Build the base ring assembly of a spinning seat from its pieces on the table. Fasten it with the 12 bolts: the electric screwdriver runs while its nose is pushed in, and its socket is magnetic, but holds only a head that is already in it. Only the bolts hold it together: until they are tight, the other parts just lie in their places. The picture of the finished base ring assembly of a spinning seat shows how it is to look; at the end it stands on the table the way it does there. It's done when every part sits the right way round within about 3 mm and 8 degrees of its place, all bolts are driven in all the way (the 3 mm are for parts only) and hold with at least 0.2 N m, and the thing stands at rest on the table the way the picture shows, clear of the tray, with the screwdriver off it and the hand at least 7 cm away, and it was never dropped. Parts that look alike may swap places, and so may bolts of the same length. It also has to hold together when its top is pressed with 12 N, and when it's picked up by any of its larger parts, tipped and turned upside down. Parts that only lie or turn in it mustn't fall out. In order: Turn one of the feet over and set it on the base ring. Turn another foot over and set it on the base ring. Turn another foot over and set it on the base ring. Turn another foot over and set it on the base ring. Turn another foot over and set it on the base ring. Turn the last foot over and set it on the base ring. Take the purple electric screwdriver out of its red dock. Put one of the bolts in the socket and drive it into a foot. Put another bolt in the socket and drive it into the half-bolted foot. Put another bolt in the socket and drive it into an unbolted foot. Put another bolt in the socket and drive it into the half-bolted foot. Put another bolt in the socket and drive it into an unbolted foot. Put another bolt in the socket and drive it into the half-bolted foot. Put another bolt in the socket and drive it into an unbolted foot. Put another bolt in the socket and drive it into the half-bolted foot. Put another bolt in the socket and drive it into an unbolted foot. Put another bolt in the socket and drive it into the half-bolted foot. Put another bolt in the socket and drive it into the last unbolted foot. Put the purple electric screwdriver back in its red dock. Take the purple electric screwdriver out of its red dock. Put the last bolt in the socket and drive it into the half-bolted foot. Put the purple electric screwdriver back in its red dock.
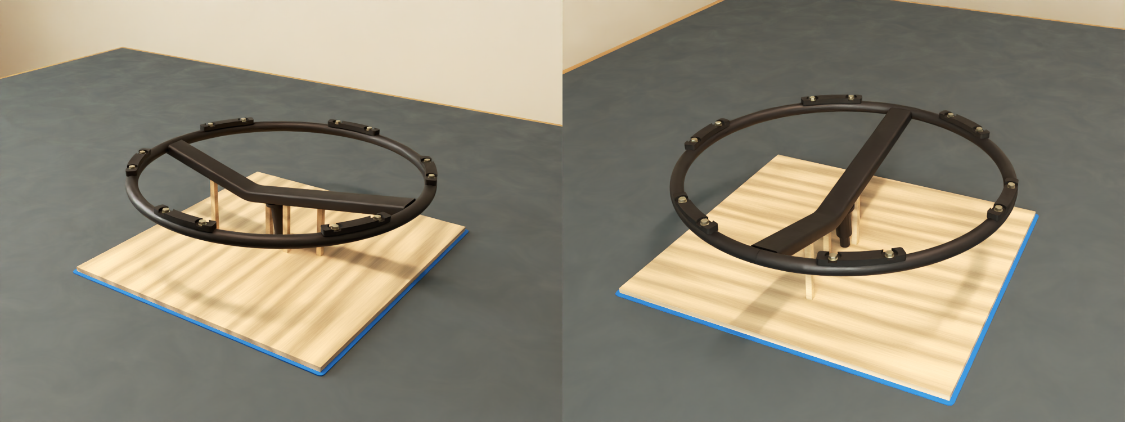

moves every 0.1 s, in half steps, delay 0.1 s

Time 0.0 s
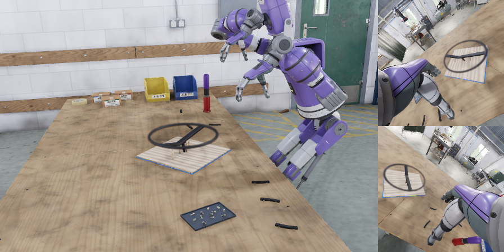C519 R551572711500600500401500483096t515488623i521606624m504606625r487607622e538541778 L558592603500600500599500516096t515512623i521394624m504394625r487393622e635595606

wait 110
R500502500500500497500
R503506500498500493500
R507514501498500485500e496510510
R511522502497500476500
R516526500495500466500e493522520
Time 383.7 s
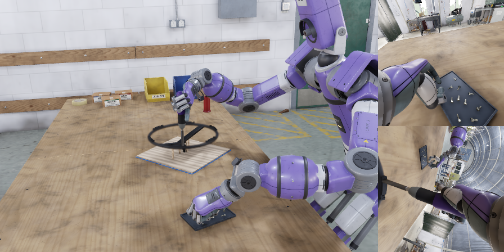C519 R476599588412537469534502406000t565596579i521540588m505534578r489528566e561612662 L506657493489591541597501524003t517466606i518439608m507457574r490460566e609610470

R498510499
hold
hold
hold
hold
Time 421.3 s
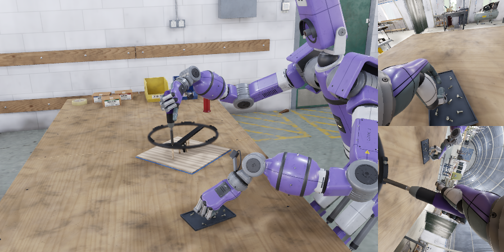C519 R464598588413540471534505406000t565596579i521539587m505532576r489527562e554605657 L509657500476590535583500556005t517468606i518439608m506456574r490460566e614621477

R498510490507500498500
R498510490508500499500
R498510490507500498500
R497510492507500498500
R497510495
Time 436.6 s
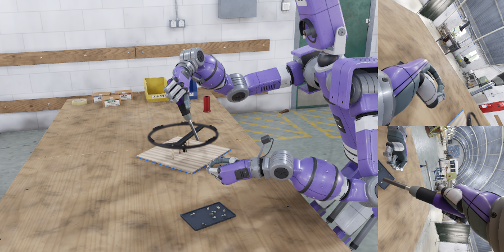C519 R479578532434567466530482406000t565596579i521540586m505532576r489526562e543586618 L515622522438500578575473560000t518461606i520449608m506455562r490457556e634641499

R526498425498500485500 L508484512520492507500
R527520454 L503494505
R522530484498500496500 L500500503502500501500
R520530496
R511518502
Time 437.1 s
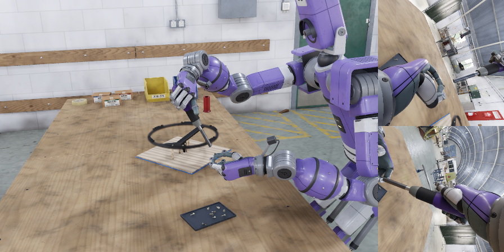C519 R485583521439571464529478407000t565596579i521540586m504532576r489526562e545587611 L516620524435491576574470560000t518461606i520449608m506455562r490457556e636644504

hold
hold
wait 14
L500496500t502488493
L497490497500500497500
L495486496
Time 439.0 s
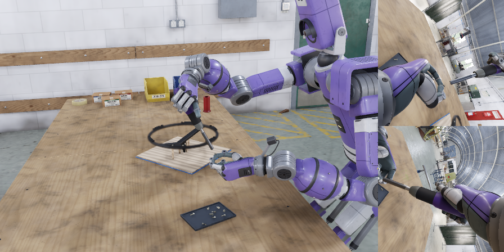C519 R485584521439571464529478407000t565596579i521540586m504532576r489526562e545588612 L516620524435491576574470560000t518461606i520449608m506455562r490457556e635644504

L496486499
L496488502
L496488502
L496492502
hold
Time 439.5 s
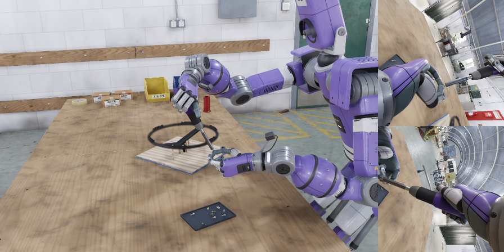C519 R485584521439571464529478407000t565596579i521540586m504532576r489526562e545588612 L515616523435492576574469560000t518461606i520449608m506455562r490457556e633644504

hold
hold
R501498498500500500500
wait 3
Li502511493
hold
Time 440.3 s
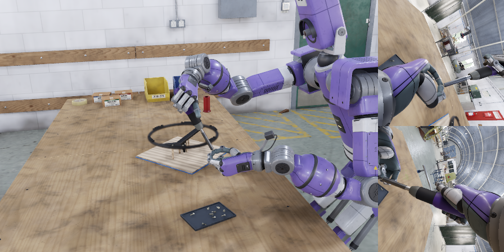C519 R485584521439570464529478407000t565596579i521540586m504532576r489526562e545588611 L514616524435492576574469560000t518461606i520449608m506455562r490457556e632644504

L500498503
L499498504503506500500
L497496503507514498500
L497498500513522498500
L498500499514526496500e495460427
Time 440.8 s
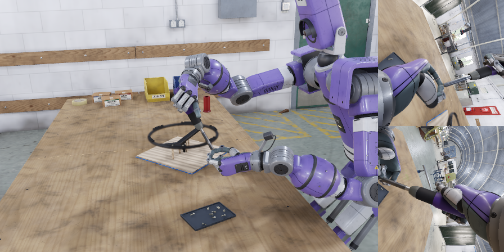C519 R485584521439570464529478407000t566596579i521539586m504532576r489526562e545588611 L514616524440490579577466554000t518461606i519449608m507455562r490457556e632643501

L500498497514528496500
L500498497514528496500
L500498500513526498500
L500500500511520499500
L501500498508514499500
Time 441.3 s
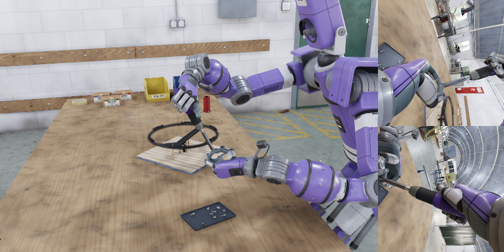C519 R486584521439571464529478407000t566596579i521539586m504532576r489526562e545588611 L515616524460481589586459530000t518461606i519449608m507455562r490457556e629635488

hold
hold
hold
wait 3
L500498500497498500500
L500496500490496499500
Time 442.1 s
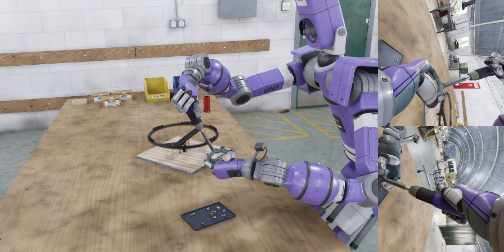C519 R486584521439571464529478407000t566596579i521539586m504532576r489526562e545588611 L515616524463478590587458525000t518461606i519449608m507455562r490457556e627635488

L500496500484496497500
L500496500480498496500
L501496498478502494500
L501496498477504493500
L500496497480506493500
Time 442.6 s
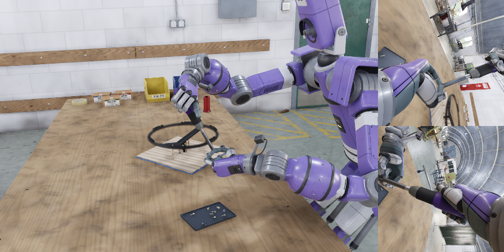C519 R486584521439571464529478407000t565596579i521539586m504532576r489526562e545588611 L515616524462494592585460533000t518461606i519449608m507455562r490457556e627629481

L500498497483508493500
L501498498488506495500
hold
L500500500497502500500
hold
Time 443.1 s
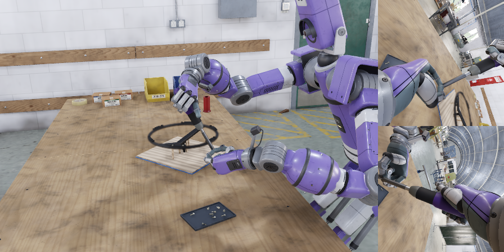C519 R486584521439571464529478407000t565596579i521539586m504532576r489526562e545588611 L515616523466506594585460533000t518461606i519449608m507455562r490457556e624626478

hold
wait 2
Lt501492495i502508495
Lt500498499i500502499
Lt500501500i500499500
Lt500502500i500498500
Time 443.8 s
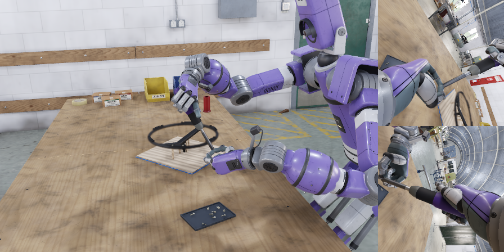C519 R486584521439571464529478407000t565596579i521539586m504532576r489526562e545588611 L515616523466506594585460533000t518461606i519448608m507455562r490457556e624626478

Lt500503500i500498500
Lt500503500i499497500
Lt500506501i499492500m500501503r500501502
Lt500504500i499493500r500501505
R502498501 Lt500502500m500502507r500501505
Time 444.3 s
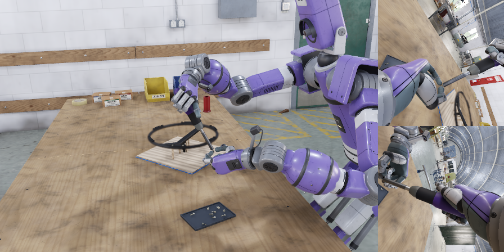C519 R485584521439570464529478407000t565596579i521539586m504532576r489526562e545588611 L515616523466506594585460533004t518467607i518441608m507456565r490458558e624626478

Lm500501507r500501506
Lm500500507r500501505
Lr500501504
hold
Lm500500502r500500501
hold
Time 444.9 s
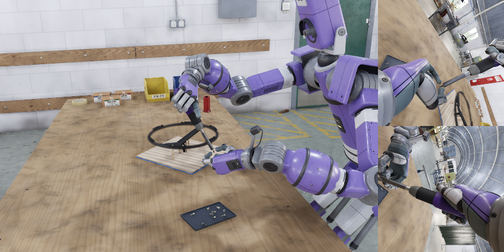C519 R486584521439570464529478407000t565596579i521539586m504532576r489526562e545588612 L515616523466506594585460533004t518467606i518439608m507457574r490459566e624626478

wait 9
R499494502 L503500497
R496486502 L505500491
R492478503 L509502481
R489472509 L511506475
R496480526502498501500 L509510471494498498500
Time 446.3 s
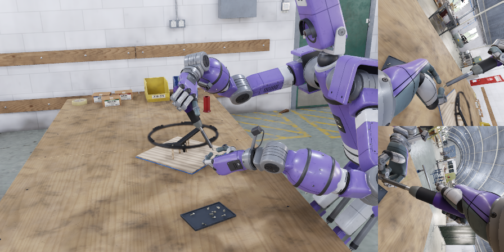C519 R484581522439570464529478407000t565596579i521539586m504532576r489526562e544585611 L516616521466506594585460533004t518467606i518439608m507457574r490459566e626625477

R503490548502496507500 L506516468486498495500
R515502574502496513500 L499530459468496494500
R526508592502494515500 L491548450453494490500
R531510601504494517500e507546602 L486560443440492487500
R531508601504492517500 L485564439435492483500
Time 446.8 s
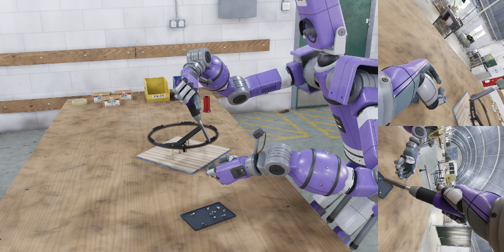C519 R487580538433564463534482408000t565596579i521539586m504532576r489526562e544594629 L516625510464532588582465546004t518467606i518439608m507457574r490459566e626618472

R531508601504492517500 L486564440432492483500
R528508604503492518500 L485566441431492485500
R526508603503492518500 L485566444434492484500
R524508603504492517500 L484568446434490484500
R525506602504494517500 L486564456445492487500
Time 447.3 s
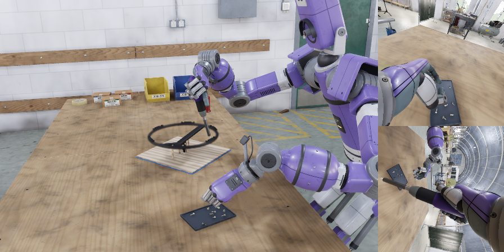C519 R494582564425553459543491410000t565596579i521539586m504532576r489526562e552603653 L512644493467579551574488566004t518467606i518439608m507457574r490459566e619615471

R526506603504494517500 L490558469463496491500
R529506603503492518500 L495548485480498496500
R528506599503492518500 L500536494
R521514585502494515500 L501518498
R516522570504496511500r500504493
